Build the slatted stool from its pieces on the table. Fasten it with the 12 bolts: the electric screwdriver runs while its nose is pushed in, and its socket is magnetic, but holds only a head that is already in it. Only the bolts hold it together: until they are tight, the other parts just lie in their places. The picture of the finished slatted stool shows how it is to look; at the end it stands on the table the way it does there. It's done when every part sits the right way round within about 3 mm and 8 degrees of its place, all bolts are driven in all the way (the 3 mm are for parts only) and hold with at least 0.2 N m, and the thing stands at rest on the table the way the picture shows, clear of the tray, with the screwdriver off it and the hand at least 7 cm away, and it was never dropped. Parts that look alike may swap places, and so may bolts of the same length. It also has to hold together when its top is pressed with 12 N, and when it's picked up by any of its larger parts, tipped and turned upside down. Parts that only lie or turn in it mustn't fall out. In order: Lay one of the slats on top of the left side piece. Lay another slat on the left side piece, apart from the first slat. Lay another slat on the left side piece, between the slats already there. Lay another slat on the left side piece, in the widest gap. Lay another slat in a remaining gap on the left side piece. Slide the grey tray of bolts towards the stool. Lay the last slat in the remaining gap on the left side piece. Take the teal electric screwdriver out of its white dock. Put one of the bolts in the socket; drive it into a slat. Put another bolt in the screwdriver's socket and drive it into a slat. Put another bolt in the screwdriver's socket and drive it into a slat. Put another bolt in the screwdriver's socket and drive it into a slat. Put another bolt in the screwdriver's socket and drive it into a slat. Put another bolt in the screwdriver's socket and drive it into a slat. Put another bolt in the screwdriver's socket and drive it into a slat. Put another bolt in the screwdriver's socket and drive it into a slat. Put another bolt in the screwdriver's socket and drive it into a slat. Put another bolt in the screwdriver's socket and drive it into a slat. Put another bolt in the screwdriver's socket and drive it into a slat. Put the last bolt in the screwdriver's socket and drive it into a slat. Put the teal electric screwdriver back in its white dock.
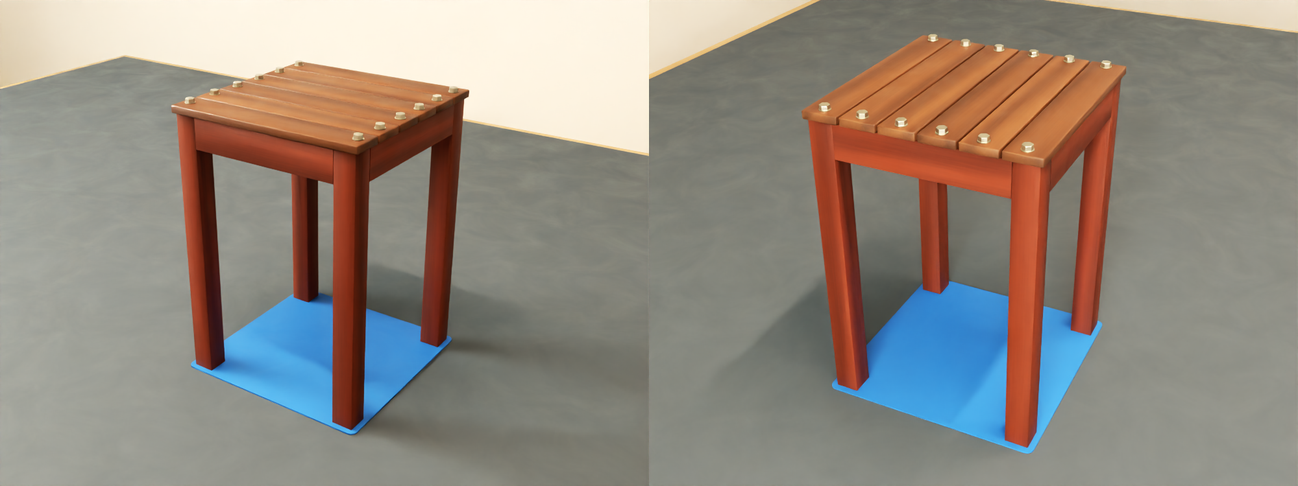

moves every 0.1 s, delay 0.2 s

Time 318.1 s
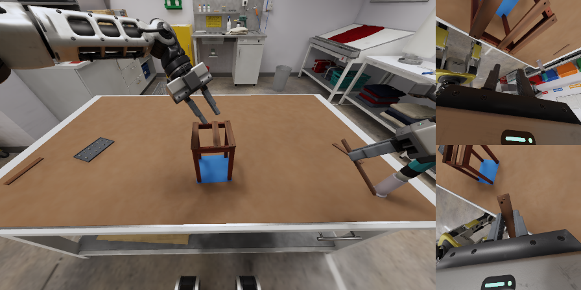C544 R579567312443577530573530561022e631531227 L497559337558576470573469561039e419510299 E500544

R454484510511489512500 L496493494489489488500
R454483511511489512500 L495493494489489488503
R455481511511489513500 L495491494490489488500
R455482509511489512500e498497527 L495493494489490489500e479509489
R455483509511489512500 L495492495489490489500
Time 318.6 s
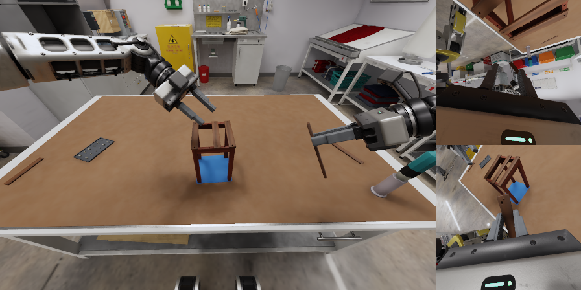C544 R554558318422556529552530580022e631531238 L495555334578555471552469580042e406516294 E500544

R454484508511490512500 L495492495489489488500
R453485508510490512500 L495493494489489488500
R452483508510489512500e489503539 L494492495490489489500
R454484508510489512500 L494492496490490489500
R455484507511490512500 L494492495489490488500
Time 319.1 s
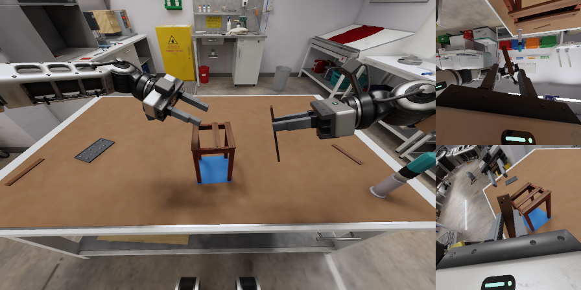C544 R529550322407532520528522593022e628533257 L492552331593531479528478593042e396523287 E500544

R455485508511490512500 L494493495489489488500
R456485509510490512500 L494492495490489489500
R458487507510490511500e473518537 L494492496490490489500
R464488505509491510500 L495493497491492490500
R472490505507493508500 L495495497493493492500
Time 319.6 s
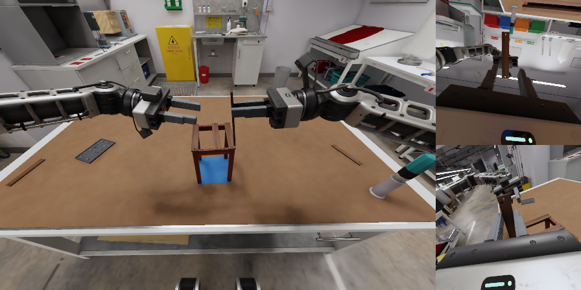C544 R504542324401509506506507600022e615541276 L488547326600508494506493600042e386530277 E500544

R482493504504496505500 L497496498496495495500
R492497501
R499499500501500501500
R501500500
hold
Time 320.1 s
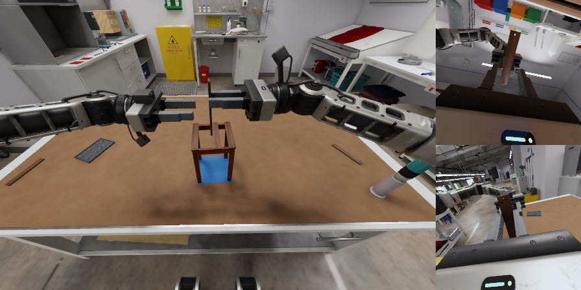C544 R496539328400500498498500600022e609546285 L488546328600500502498500600042e384533275 E500544

hold
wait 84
L505500500
L517501500
L528501500
L525500500500500501500
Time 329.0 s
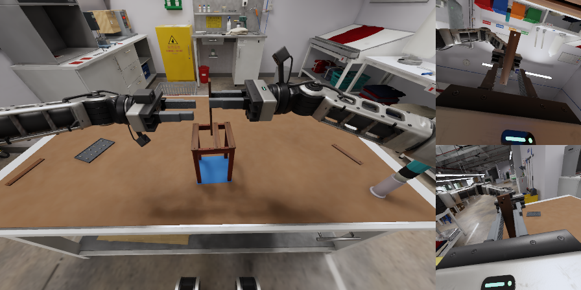C544 R496539328400500499499500600022e609546285 L491546328600500502498500600042e386533277 E500544

L512500500
hold
hold
hold
hold
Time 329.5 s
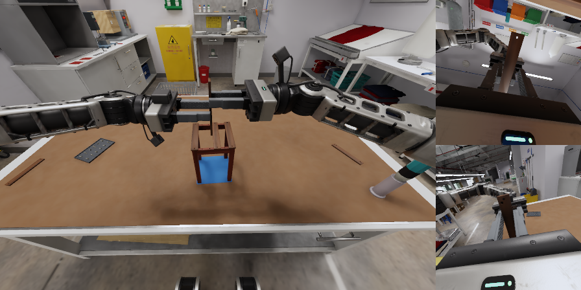C544 R496539328400500499499500600022e608546285 L497546328600501502498500600042e388533280 E500544

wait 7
L500500500500500500497
hold
L500500500500500500497
hold
L500500500500500500497
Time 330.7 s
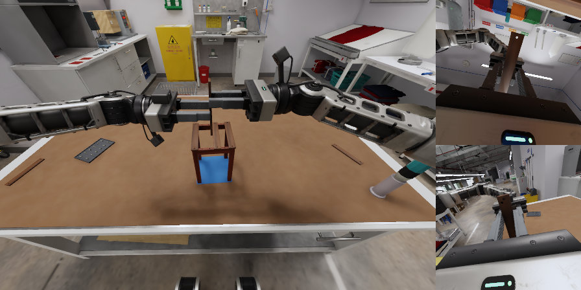C544 R496539328400500499499500600022e609546285 L497546328600501502498500600036e388533280 E500544

hold
L500500500500500500497
hold
L500500500500500500497
hold
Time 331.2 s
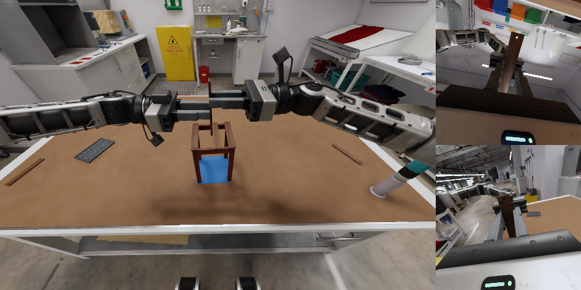C544 R496539328400500499499500600022e609546285 L497546328600501502498500600027e388533280 E500544

L500500499500500500497
hold
L500500500500500500497
hold
L500500500500500500497
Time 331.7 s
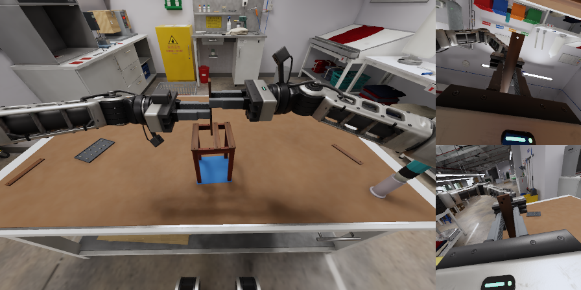C544 R496539328400500499499500600022e609546285 L497546328600501502498500600022e388533280 E500544

hold
L500500500500500500497
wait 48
R500500500500500500514
hold
hold
hold
hold
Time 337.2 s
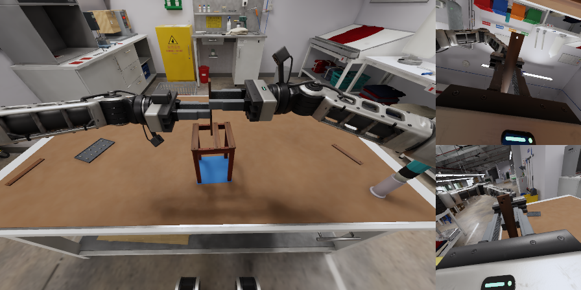C544 R496539328400500499499500600036e609546285 L497546328600501502498500600022e388533280 E500544

R501500500 L500500500501501500500
R503500500 L500501501502502502500
R506500500 L500503501504504505500
R509499500 L501506502506506507500
R511499500 L501508503508508509500
R514499500 L501508504510510511500
R518499499 L501509505511511512500
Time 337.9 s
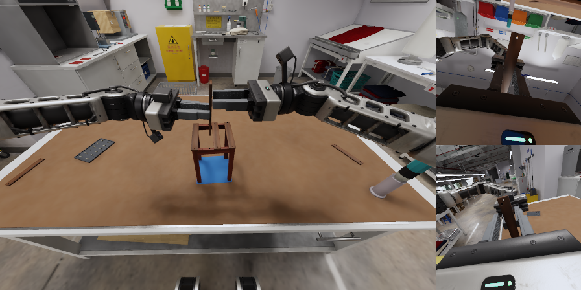C544 R499539328400500499499500600036e611546283 L497548328599509495506493600022e391530284 E500544

R522500498 L501509505511511512500
R526500497 L501510504510511512500
R530499495 L500509505510511512500
R529500494 L500509505511511512500
R525500495 L500509506511511512500
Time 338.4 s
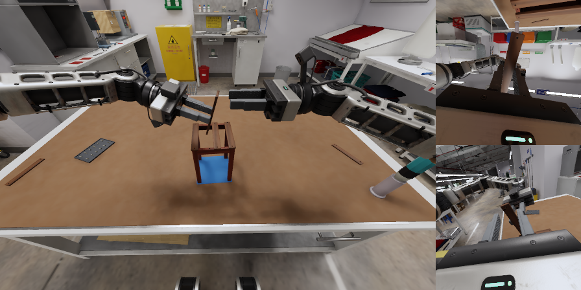C544 R511539327400500499499500600036e617546275 L497553331592532479529478593022e400522291 E500544

R517500497 L499510506511511512500
L498510506511511512500
R501500500 L498509506511511512500
L498509506511511512500
L498509506511511512500
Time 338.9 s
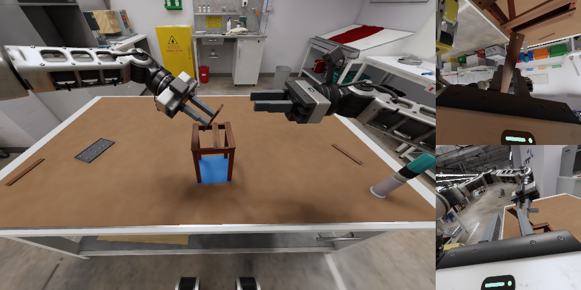C544 R520539325400500499499500600036e620545270 L497558334577557470553469579022e410516296 E500544

L499508507511510512500
L498508507511510512500
L498508507510511512500
L498509508510511512500
L499509508511511511500
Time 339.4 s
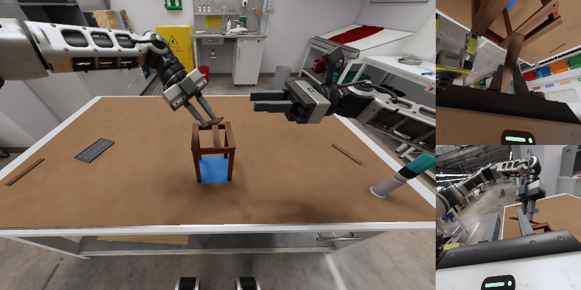C544 R520539325400500499499500600036e620545270 L496563338553579471576470557022e420510299 E500544

L499508508511511511500
L498508508511511512500
L498508508511511512500
L498507509511511512500
L497507509511511512500
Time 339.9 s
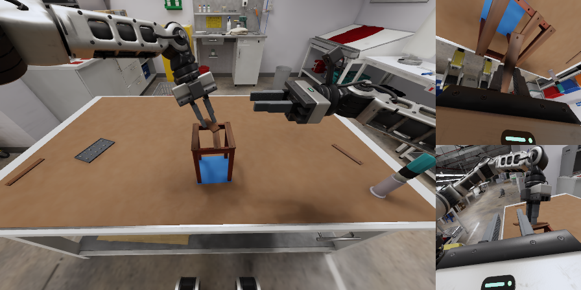C544 R520539325400500499499500600036e620545270 L495568342529593479592479534022e430506301 E500544

L497507508511511512500
L498507508510510511500
L499506508509509510500
L499507507508507508500
L500509505506505506500
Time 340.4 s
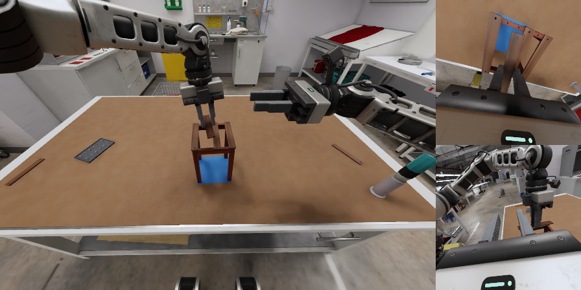C544 R520539325400500499499500600036e620545270 L494571346508599493599493515022e439503301 E500544

L500510503503503503500
L500510501
L500509500
L500507499
L500504499
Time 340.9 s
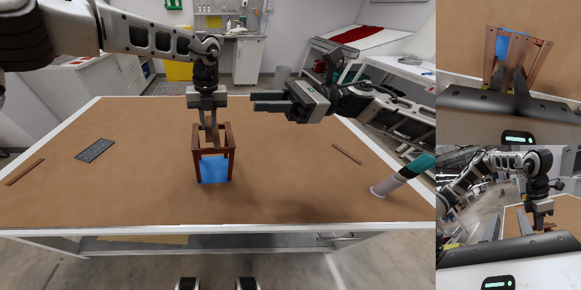C544 R520539325400500499499500600036e620545270 L493576348500600500600500507022e441504302 E500544

hold
hold
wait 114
L500502500
L500508500
L500514500
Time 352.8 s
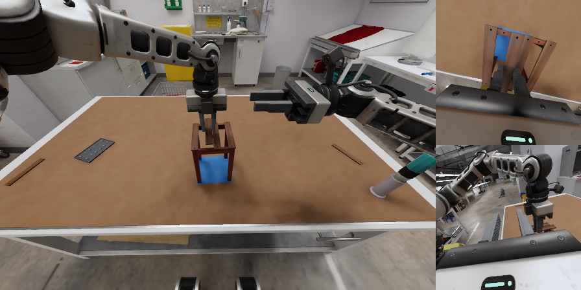C544 R520539325400500499499500600036e620545270 L493577348501600500600499508022e441504302 E500544

L500513500
L500506500
hold
hold
hold
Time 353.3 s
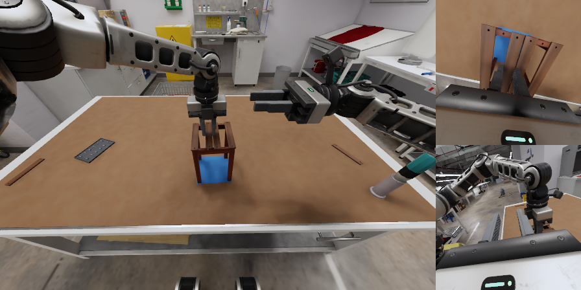C544 R520539325400500499499500600036e620545270 L493582348500600500600500508022e441506303 E500544

hold
hold
hold
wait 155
L500500500501500500503
hold
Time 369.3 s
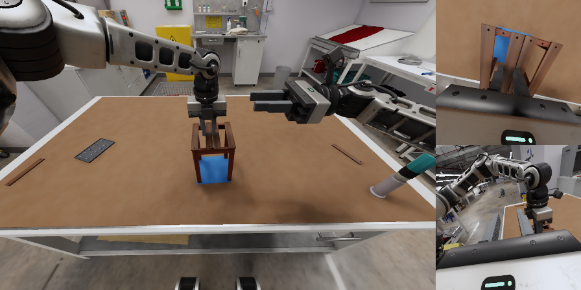C544 R520539325400500499499500600036e620545270 L493582348501600500600499508022e441506303 E500544

R501500500500500499500 L500499500
R503501500500500497500 L500498500
R507503500500500494500 L500495500
R511504501500500490500 L500492500
R514505501500500486500 L500489500
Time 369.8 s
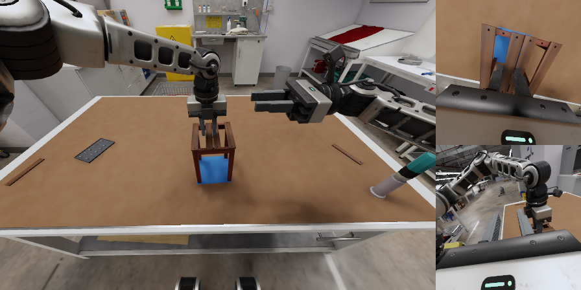C544 R522540325400505499499500600036e621543269 L493581348500600501600499508025e441505302 E500544

R517507500500500483500e505481496 L500488500
R520508499501500482500 L499489500
R521507500500500482500 L500491500
R521506500500500482500 L501493501
R521506500500500481500
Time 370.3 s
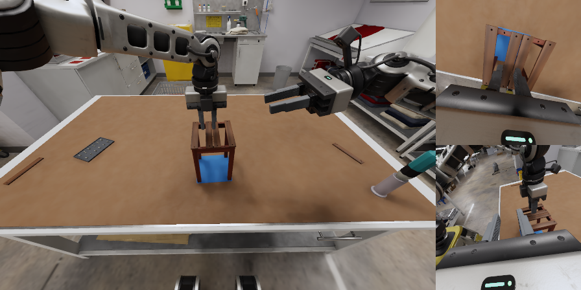C544 R531541325406534499499500600036e623534267 L493574348501600501600499508025e441502301 E500544

R522506500500500481500 L500500500
R522505500500500481500
R522506500500499482500
R522506500500499482500
R523506500501500481500 L500500500
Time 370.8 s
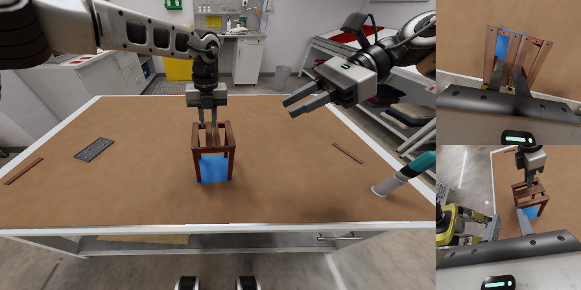C544 R543545325423564499498500600036e623528267 L494573348501600501600499508025e441502301 E500544

R523505501501500481500
R523505501500500482500e497487504
R523505501500500482500
R523504500500500481500
R523505500500500481500
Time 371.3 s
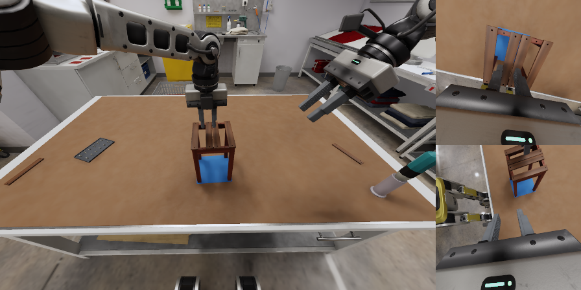C544 R555548326448586499498500600036e622523269 L494574348501600501600499508025e441502301 E500544

R523504501500500481500
R523503501501500482500
R523503500501500482500
R522502500500500483500
R519502501500500484500
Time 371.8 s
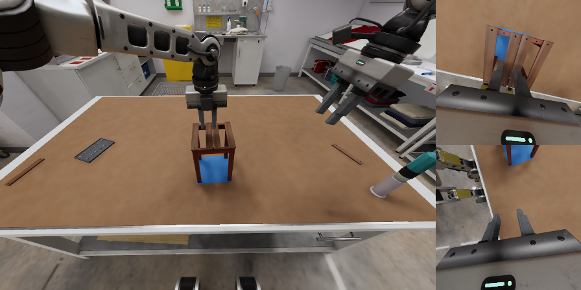C544 R568551326480598500499499600036e620520271 L494575348501600501600499508025e441503301 E500544

R515502501500500487500
R511501500500500491500
hold
hold
hold
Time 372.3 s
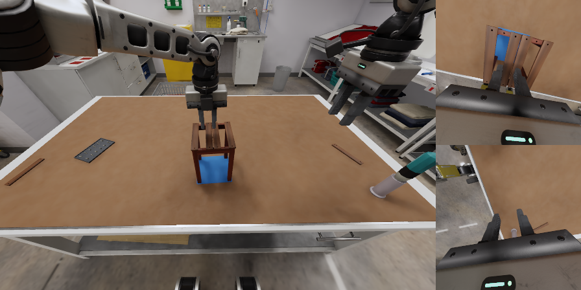C544 R575551326500600500499500600036e619518273 L494575348501600501600499508025e441503301 E500544

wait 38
B498500500
B493500500
R500500500 B490500500
hold
R501500500 L501500500 B498500497
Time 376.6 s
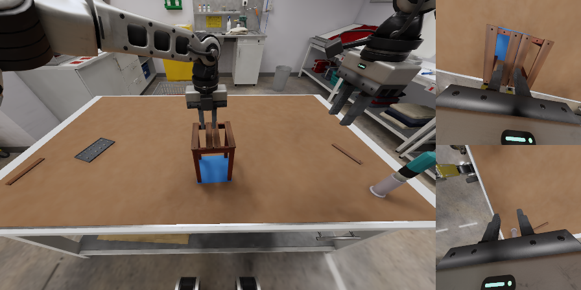C544 R575551325500600500499500600036e619518271 L493575347501600500600499508025e441503299 E500544

R503501500 L504501502 B501500491
R507500495500502500500 L509500501499502500500 B501500483
R511500492500503500500 L513499499500503500500 B500500476
R512500491500503500500 L514500500500503500500 B500500469
R511500491500503500500 L514500500500503500500 B500500463
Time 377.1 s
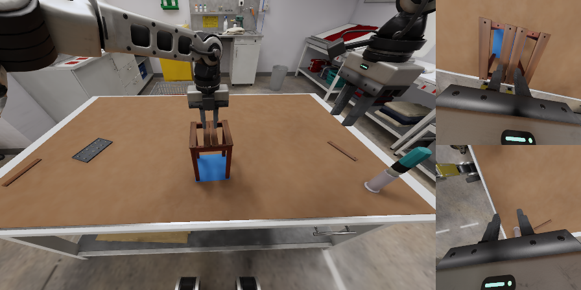C544 R579553324500600500502500600036e622521267 L498576349501600500600499504025e446505304 E500544

R511500492500503500500 L513500501500503500500 B500500457
R511500492500503500500 L513500500500503501500 B500500451
R510499492500503500500 L513500499500503500500 B500500445
R509500492500503500500 L512500500500503500500 B500500440
R508500493500502500500 L511500500 B500500436
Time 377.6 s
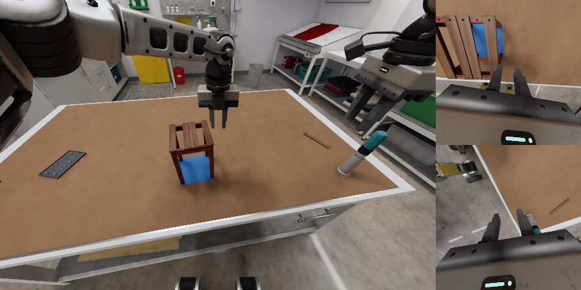C544 R590548313500600500511500599036e629517253 L512571345500600500600500496025e458502302 E500544

R508500493500502500500 L511500499501502500500 B500500431
R508500493500502500500 L510500499 B500500427
R507500493500502500500 L509500499500502500500 B500500423
R506499495500502500500 L508500499500502500500 B500500421
R505500496 L507500499500502500500 B500500418
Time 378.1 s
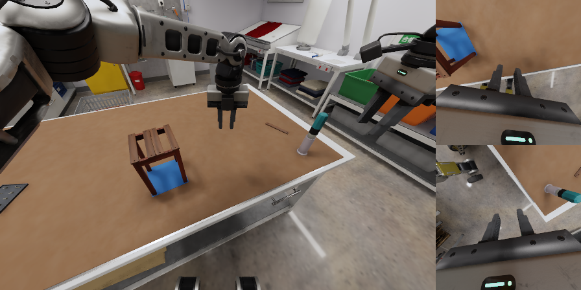C544 R594550308500600501518499598036e628521249 L519573346500600500599500488025e461506305 E500544

R504500496499501500500 L505500500 B500500417
R503500496499501500500 L505500500500501500500 B500500415
R502500498500501500500 L504500500 B500500415
R502500498 B500500414
B500500415
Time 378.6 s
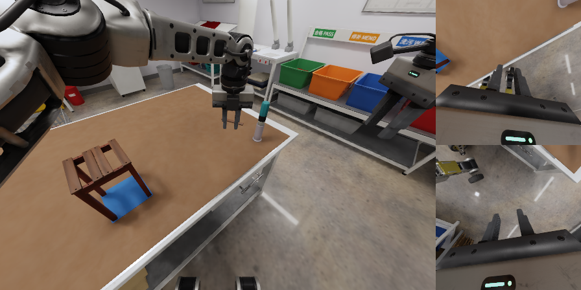C544 R597551301500600500523500597036e628522241 L523574343500600500599500483025e464507303 E500544

R500500500 B500500416
R499500501 L499500500 B500500418
R498500502 L497500500 B500500420
R497500503 L496500500 B500500423
R496500504500499500500 L495500501500499499500 B500500426
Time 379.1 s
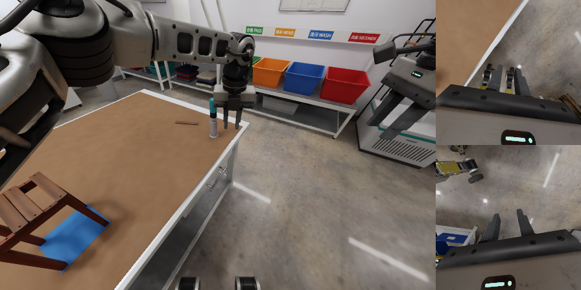C543 R595550308500600500518500598036e629521246 L519573346500600500599500488025e465506305 E500544

R495500504500498500500 L494500501500498499500 B500500430
R494500504 L493499500500498500500 B500500434
R494500505500498500500 L491499500500498500500 B500500439
R493500506500498500500 L490500501500498500500 B500500444
R492500507500498500500 L490501501500498500500 B500500450
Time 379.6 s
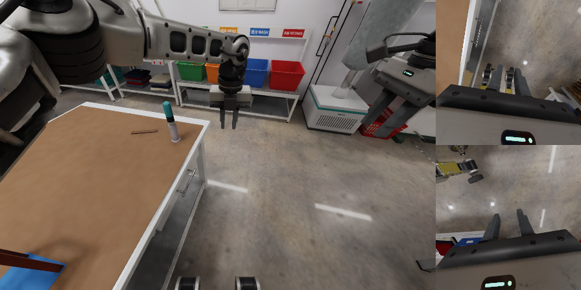C544 R590549311500600500515500599036e627519251 L513572346500600500600500492025e458504304 E500544

R491500507500498500500 L489500501500498500500 B500500456
R491500508500497500500e495494508 L488500500500497500500 B500500462
R491499508500497500500 L487500500500497500500 B500500468
R490499508500497500500 L487500500500497500500 B500500475
R489500508500497500500 L487500501500497500500 B500500482
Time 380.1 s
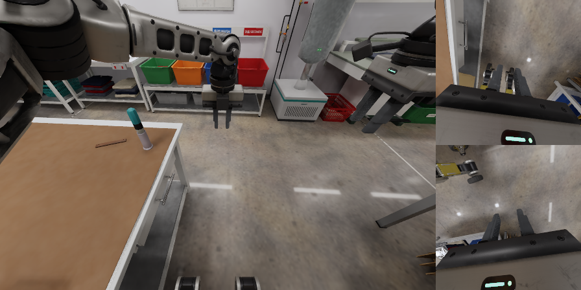C544 R583555314500600500509500600036e622523257 L504578345500600500600500498025e449509301 E500544

R489500509500497500500 L487500500500497500500 B500500488
R489500509500497499500 L486500500500497500500e489493497 B501500495
R489500508500497500500 L486500499500497500500 B508500499
R491501506500498500500 L489500500 B521500501
R494501506 L494501501500499500500 B535500500
